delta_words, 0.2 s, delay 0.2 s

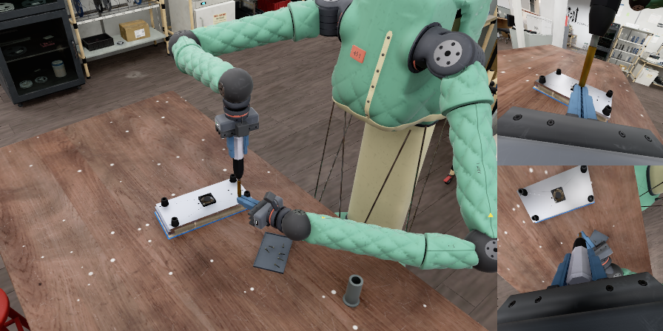R -30 719 975, 1 100 0, 91 -1 41, 29. L -21 904 969, -76 13 64, 64 -1 76, 1. Base. Camera 1061, 0 62 78, 100 0 0

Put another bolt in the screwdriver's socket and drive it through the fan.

R near 1 ccw 2 close 10 L right 0 tipaway 0 close 1
